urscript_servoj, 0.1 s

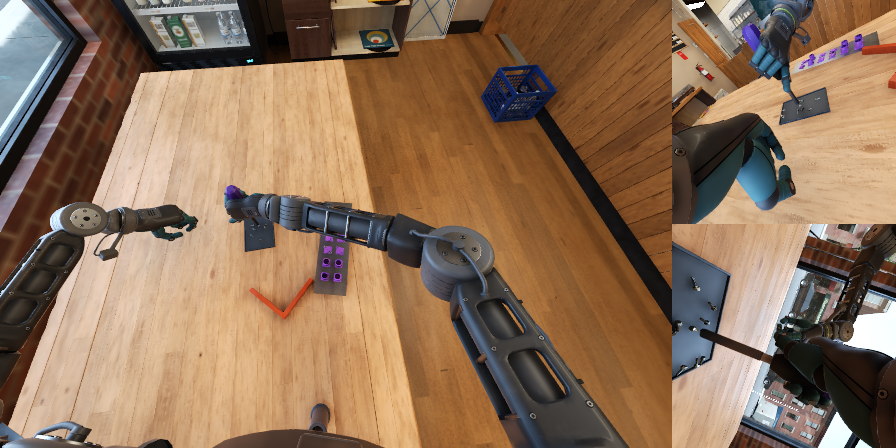R joints 72 -8 -104 62 -140 -7 139, 534 333 141, 73 62 -29, -64 77 1, 0, tips 65 96 79, 21 30 73, 5 27 64, -11 31 66. L joints -25 63 20 101 93 -62 -52, 421 479 72, 0 0 -100, -71 71 0, 3, tips 18 -34 107, 18 -60 108, 6 -43 74, -10 -40 66. Torso joints 320. Base. Head 7 66. Camera 219 7 701, 41 5 -91, 12 -99 0
servoj([1.2570, -0.1411, -1.8229, 1.0743, -2.4479, -0.1240, 2.4317]) # right
rq_move(255) # right
set_thumb([0.065, 0.096, 0.079]) # right
set_index([0.021, 0.030, 0.073]) # right
set_middle([0.005, 0.027, 0.064]) # right
set_ring([-0.011, 0.031, 0.066]) # right
servoj([-0.4390, 1.0946, 0.3496, 1.7636, 1.6186, -1.0850, -0.9078]) # left
rq_move(248) # left
set_thumb([0.018, -0.034, 0.107]) # left
set_index([0.018, -0.060, 0.108]) # left
set_middle([0.006, -0.043, 0.074]) # left
set_ring([-0.010, -0.040, 0.066]) # left
set_torso([0.320])
set_base([0.000, 0.000, 0.0000])
set_head([0.1224, 1.1442])

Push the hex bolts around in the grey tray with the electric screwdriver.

servoj([1.2557, -0.1524, -1.8367, 1.0551, -2.4397, -0.1360, 2.4386]) # right
set_thumb([0.064, 0.096, 0.079]) # right
set_index([0.021, 0.030, 0.067]) # right
set_middle([0.005, 0.030, 0.060]) # right
set_ring([-0.011, 0.033, 0.060]) # right
servoj([-0.4374, 1.0951, 0.3479, 1.7629, 1.6189, -1.0845, -0.9079]) # left
set_index([0.018, -0.059, 0.108]) # left
set_base([0.000, 0.000, 0.0001])
